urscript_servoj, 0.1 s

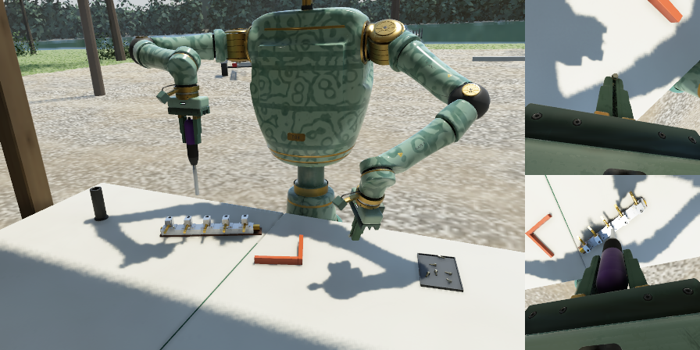R joints 94 57 -96 124 118 -102 99, 379 -233 315, 2 0 -100, 0 -100 0, 32. L joints 54 52 -89 96 103 -72 3, 346 241 80, -21 -26 -94, -80 -50 31, 3. Torso joints 432. Base. Camera 1300 437 618, -84 -41 -35, -42 91 -4
servoj([1.6365, 0.9878, -1.6807, 2.1602, 2.0568, -1.7785, 1.7306]) # right
rq_move(180) # right
servoj([0.9504, 0.9134, -1.5587, 1.6691, 1.7948, -1.2613, 0.0521]) # left
rq_move(249) # left
set_torso([0.432])
set_base([0.000, 0.000, 0.0000])

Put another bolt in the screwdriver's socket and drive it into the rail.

servoj([1.6386, 0.9878, -1.6804, 2.1609, 2.0597, -1.7805, 1.7313]) # right
rq_move(255) # right
servoj([0.9249, 0.8230, -1.5048, 1.6185, 1.8244, -1.1984, -0.0792]) # left
rq_move(255) # left
